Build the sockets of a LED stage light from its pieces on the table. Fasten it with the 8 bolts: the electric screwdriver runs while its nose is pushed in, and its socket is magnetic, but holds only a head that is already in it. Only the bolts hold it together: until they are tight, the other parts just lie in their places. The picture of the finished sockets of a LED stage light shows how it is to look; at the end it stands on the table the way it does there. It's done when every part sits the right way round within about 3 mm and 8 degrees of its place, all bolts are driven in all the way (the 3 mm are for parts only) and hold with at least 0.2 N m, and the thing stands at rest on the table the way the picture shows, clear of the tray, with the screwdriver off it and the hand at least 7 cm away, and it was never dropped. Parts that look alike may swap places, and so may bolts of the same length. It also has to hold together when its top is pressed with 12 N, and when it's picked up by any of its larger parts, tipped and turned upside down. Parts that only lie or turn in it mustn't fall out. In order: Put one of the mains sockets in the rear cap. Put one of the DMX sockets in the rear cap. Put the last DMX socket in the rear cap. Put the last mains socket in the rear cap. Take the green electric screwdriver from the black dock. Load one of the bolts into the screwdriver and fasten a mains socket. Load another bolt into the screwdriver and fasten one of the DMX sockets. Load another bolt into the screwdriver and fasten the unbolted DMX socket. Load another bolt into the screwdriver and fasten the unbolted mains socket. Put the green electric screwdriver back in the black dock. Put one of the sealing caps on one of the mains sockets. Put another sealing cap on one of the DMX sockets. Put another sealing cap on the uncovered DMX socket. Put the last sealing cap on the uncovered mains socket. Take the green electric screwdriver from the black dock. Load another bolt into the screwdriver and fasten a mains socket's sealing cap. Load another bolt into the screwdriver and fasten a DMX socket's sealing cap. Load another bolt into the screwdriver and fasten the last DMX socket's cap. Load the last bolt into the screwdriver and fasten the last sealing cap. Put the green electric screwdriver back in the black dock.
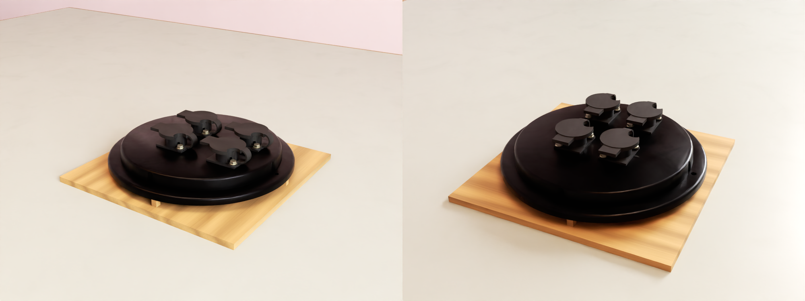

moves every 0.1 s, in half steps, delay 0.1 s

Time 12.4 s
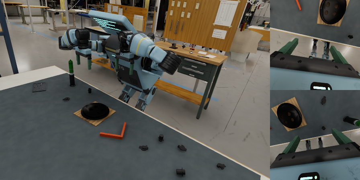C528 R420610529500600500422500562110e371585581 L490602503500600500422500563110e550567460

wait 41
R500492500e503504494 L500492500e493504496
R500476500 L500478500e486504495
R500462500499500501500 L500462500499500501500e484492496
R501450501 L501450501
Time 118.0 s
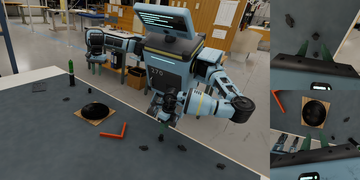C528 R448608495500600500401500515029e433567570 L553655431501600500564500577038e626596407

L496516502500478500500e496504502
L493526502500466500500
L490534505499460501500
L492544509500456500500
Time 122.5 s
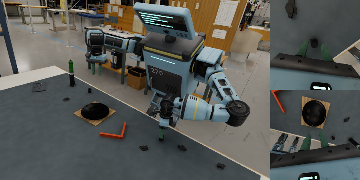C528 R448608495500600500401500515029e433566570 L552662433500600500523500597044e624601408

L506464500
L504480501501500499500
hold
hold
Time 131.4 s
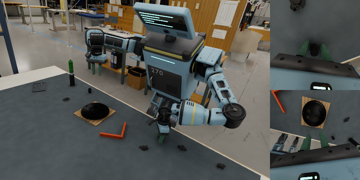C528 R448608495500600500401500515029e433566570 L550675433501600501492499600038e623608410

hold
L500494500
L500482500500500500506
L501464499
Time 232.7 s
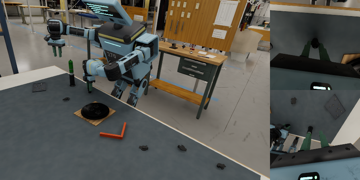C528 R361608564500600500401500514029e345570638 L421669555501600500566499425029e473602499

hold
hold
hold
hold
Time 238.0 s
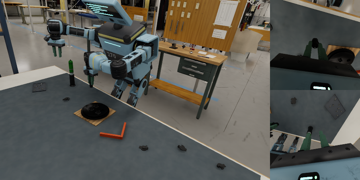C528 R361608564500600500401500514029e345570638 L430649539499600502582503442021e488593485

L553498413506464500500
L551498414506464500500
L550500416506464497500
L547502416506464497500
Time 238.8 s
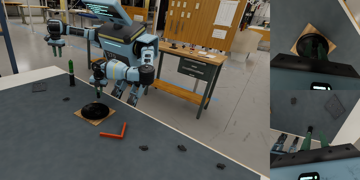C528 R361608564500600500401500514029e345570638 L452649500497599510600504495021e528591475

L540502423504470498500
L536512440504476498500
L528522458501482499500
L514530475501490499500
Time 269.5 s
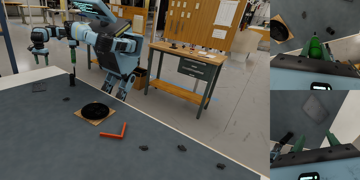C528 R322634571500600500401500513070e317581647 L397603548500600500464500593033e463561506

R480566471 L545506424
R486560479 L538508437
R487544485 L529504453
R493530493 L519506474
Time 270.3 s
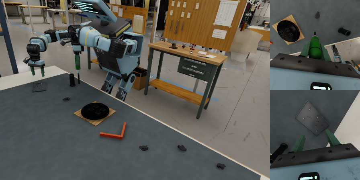C528 R317652565500600500401500513070e319588642 L409606531501600500464500593033e478565500

hold
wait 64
R501502499500498500460
R500504494500494500460
R501510487500488500460
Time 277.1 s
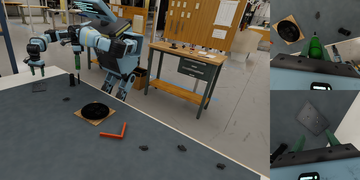C528 R317652565500600500401500512058e319588641 L409606531500600500464500593033e478565500

R506522476500480500461
R510530466500472500500
R511534458500464500500
R511536458500462500500e515512454
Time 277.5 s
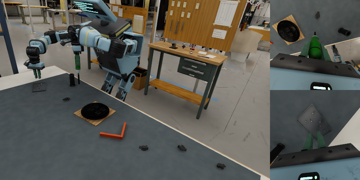C528 R319657559500600500400500494012e321591634 L409606531501600500464500593033e478565500

R510536463499466501500 Le503494500
R507528469499472501500
R506520478500480500500
R504514490500488500500
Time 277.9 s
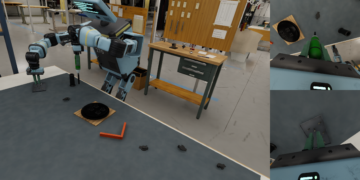C528 R321664551500600500404500470012e325593626 L409605530500600500464500593033e478564500

R501504496
hold
R500500500
hold
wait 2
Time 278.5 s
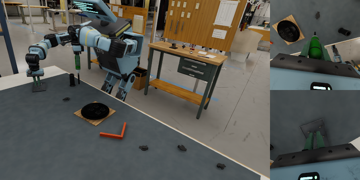C528 R321665550500600500406500467012e325594625 L409606531501600500464500593033e478565500

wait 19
R500500500500498500497
R503506500
R503514500500500500500
R503522500
R501526499
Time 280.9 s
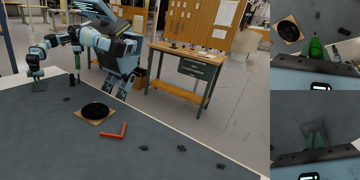C528 R321667550500600500406500467009e325595625 L409606531500600500464500593033e478565500

R503528500
R503526500
R501518501
R500508500
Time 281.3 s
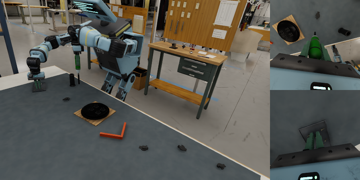C528 R322673550500600500406500467009e327598624 L409606531501600500464500593033e478565500

R499504501
hold
hold
hold
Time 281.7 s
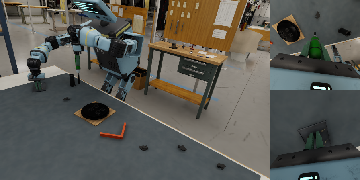C528 R322674550500600500406500467009e327598624 L409606531501600500464500593033e478564500

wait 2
R500502500
R500504503
R500506503
R499506501
R500500500
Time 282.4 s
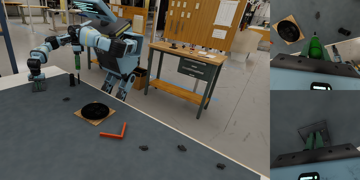C528 R322675550500600500406500467009e327599624 L409605531500600500464500593033e478564500

hold
hold
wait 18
R500500500500500500491
hold
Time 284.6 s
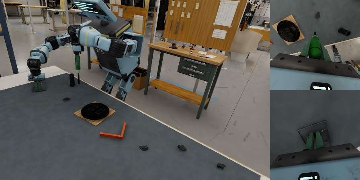C528 R322675550500600500406500467008e327599624 L409606531501600500464500593033e478565500

hold
hold
hold
R500494500
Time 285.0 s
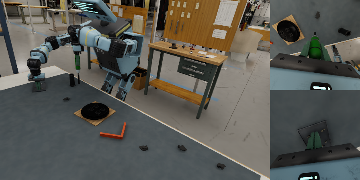C528 R322675550500600500406500467001e327599624 L409606531501600500464500593033e478565500

R501488499
R508478497498508496500
R520470493497518492500
R538466491495530482500
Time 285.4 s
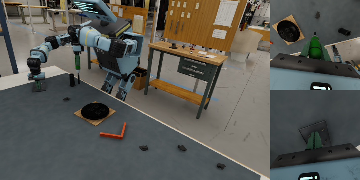C528 R323671550502600499404502471001e326597625 L409606530501600500464500593033e478565500

R559470489493544472500
R577478487496560463500
R591486483498570455500e499520516
R598490479503572449500
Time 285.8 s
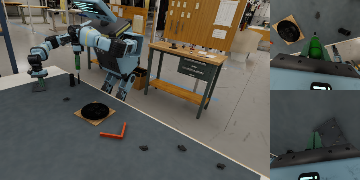C528 R337665547523597490403523508001e325600629 L409606531500600500464500593033e478564500

R601492476510572444500
R602488477516572441500
R601482478521568438500
R599480477527562438500e513534504
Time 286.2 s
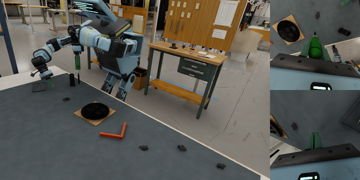C528 R359663542552582478439554558001e328608631 L409606530501600500464500593033e478564500

R599480477532558435500
R595478479537552433500
R594476480541548432500
R593476482544540432500e528542496
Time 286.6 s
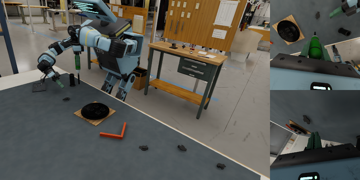C528 R381658537576557468499550587001e332617630 L409606530500600500464500593033e478565500

R590478482542532433500
R581478482537524445500
R569482484532516456500
R553484486521510471500
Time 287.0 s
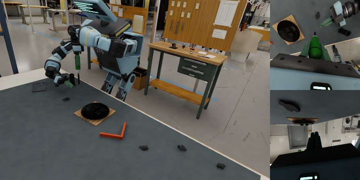C528 R400653533588529463535513593001e339625628 L409606530501600500464500593033e478565500

R539486487511506483500
R527490492504502493500
R515496495
R507498498500500500500
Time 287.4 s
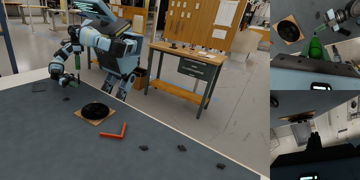C528 R408651530590522462539501592001e342627626 L409606531501600500464500593033e478565500

hold
hold
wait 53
R501498501
R503496500
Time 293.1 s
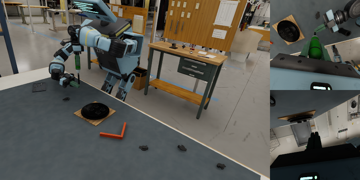C528 R408650530590522462539501592001e342627626 L409606531501600500464500593033e478565500

R501494499
R500494500
R501494501
R501494501
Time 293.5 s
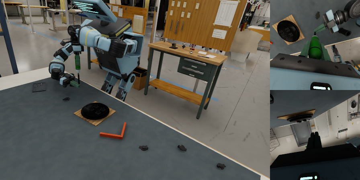C528 R408649530590522462539501592001e341627626 L409606530500600500464500593033e478565500

R500494500
R500494500
R503492500
R500500500 L500498500
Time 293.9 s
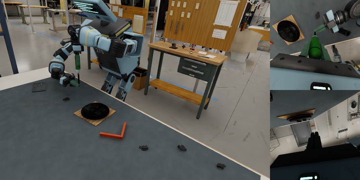C528 R409649530590522462539501592001e341626626 L409605530500600500464500593033e478564500

hold
hold
hold
hold
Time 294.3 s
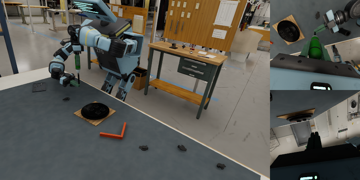C528 R409649530590522462539501592001e341627626 L409605530501600500464500593033e478564500

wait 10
R500498500 L500498500500512500500
R500496500 L499498499500530500500
L499500499500540500500
L501502499500542500500
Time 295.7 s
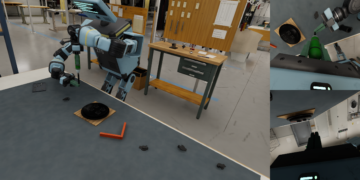C528 R409648530590522462539501592001e341626626 L408605530501600501482500598033e477565500

L504500501499542501500
L504500504499542501500
L502500504500542500500
L499502504501542499500
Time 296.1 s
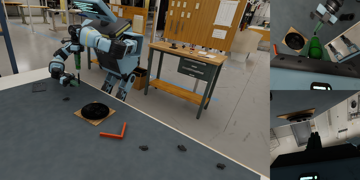C528 R409648530590522462539501592001e341626626 L409605531500600500514500599033e478567500

L497502503501542499500e496500502
L496500502501542499500
L497500497503542500500
L498502496501542501500e504498498
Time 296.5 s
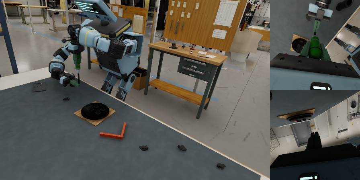C528 R409648530590522462539501592001e341626626 L408605530501600500545500589033e477567500

L500500497501542501500e508480500
R501498501 L501496501500540500500
L501496501499528501500
L501500501
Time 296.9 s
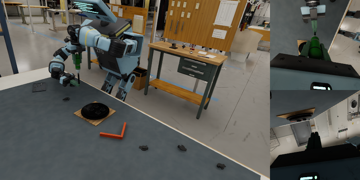C528 R409648530590522462539501592001e341627626 L408605530501600500568500573033e478565500

hold
L500498500500500500500
L500498500
hold
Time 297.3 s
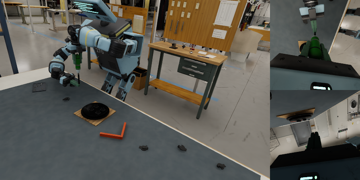C528 R409648530590522462539501592001e341627626 L409605530501600500569500572033e478565500

hold
hold
hold
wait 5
L500498500500494500500
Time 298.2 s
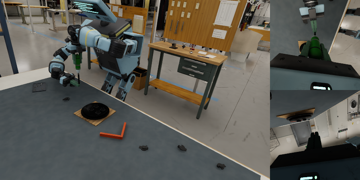C528 R409648530590522462539501592001e341627626 L409605530501600500569500572033e478565500

R500498500 L500498500500472500500
R500496500 L500496500500452500500e501488501
L500496500500442500500
L500498500500440500500
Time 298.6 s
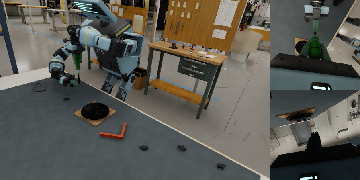C528 R409648530590522462539501592001e341627626 L409605530501600500543499590033e478564500

L500500500500442500500
L500500500500442500500
L500500500499442501500e504488501
L500500500499442501500
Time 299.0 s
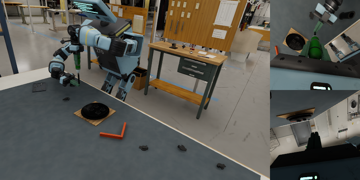C528 R408648530590522462539501592001e341626626 L409605530500600500500500600033e478562501

R500498500 L500498500500440500500
L499500499500446500500
L500500500500470500500
L500500500500490500500
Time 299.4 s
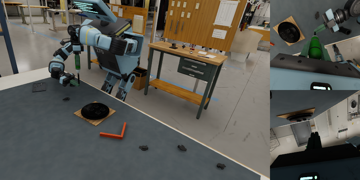C528 R408648530590522462539501592001e341626626 L408605530500600501464500593033e479561501

hold
hold
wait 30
R500498500500500500514
hold
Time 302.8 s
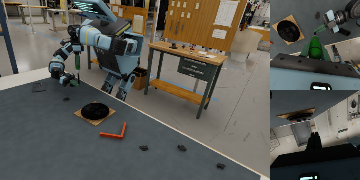C528 R408648530590522462539501592001e341626626 L408605530500600501463500593033e479561501

hold
R500502503
R497502503
R493500505
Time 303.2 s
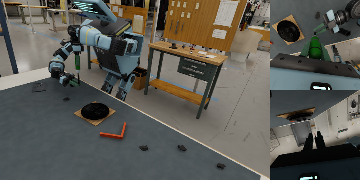C528 R408647530590522462539501592015e341626626 L409605530500600501463500593033e479561501

R483498506500500500494 L500496500
R468496514500500503500
R451498521502500507500 L505496494
R435500527502500513500 L515496484
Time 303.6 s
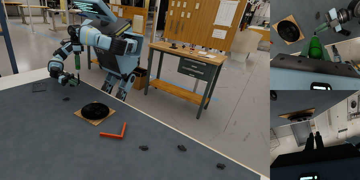C528 R403647533589523462539501592009e337624630 L409605530500600501463500593033e479561500

R421504530505498521500 L526500469
R409506531507496531500e456444525 L538502453e550502489
R405512530507496539500 L547506437
R402516530508494545500 L553512427
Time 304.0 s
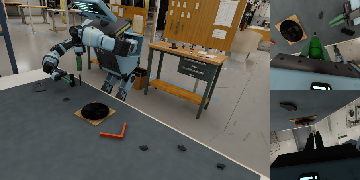C528 R385648539584541464537505593009e328614636 L415606522500600501463499593033e490563498

R399522530511494548500 L557516422
R392524529511494548500 L557516422
R391522530512492546500e479446505 L556516424e564510501
R391518530513492548500 L555514428
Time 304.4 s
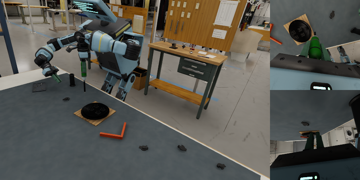C528 R362653546565571472530510595009e323602638 L428609505500600501464499593033e505567497

R388514530513492548500 L552516434
R388516533515490546500 L543524447
R390514532515490546500 L529526462
R391512530516490547500e494464492 L516526477
